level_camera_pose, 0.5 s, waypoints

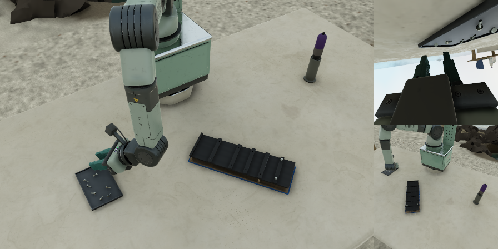R -277 858 679, -79 55 26, -31 0 -95, 30. Camera 898, -1 72 69, 100 1 0
R431715420421555526469500405030

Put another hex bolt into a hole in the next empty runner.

R431719418420555525470500405010
